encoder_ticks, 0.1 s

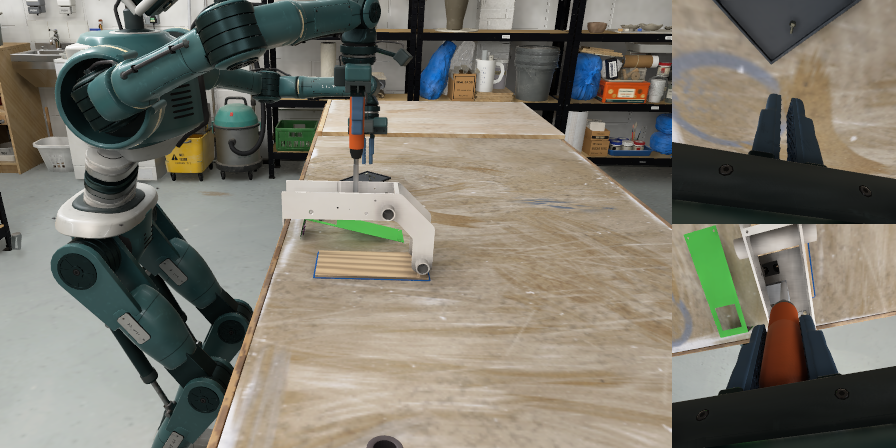R joints 116 28 -102 86 -67 93 56, 489 -122 304, -1 0 -100, 0 -100 0, 29. L joints 59 54 -54 74 -96 90 104, 520 365 91, 1 -25 -97, 100 -1 1, 8. Torso joints 355. Base. Camera 487 -1218 560, -3 92 -39, 100 4 0
3369,2370,888,3021,1287,3103,2680,29,2717,2663,1428,2895,956,3070,3228,8,355,0,0,2048

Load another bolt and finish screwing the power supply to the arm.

3370,2370,888,3021,1288,3104,2680,0,2730,2653,1411,2848,902,3071,3381,9,355,0,0,2048
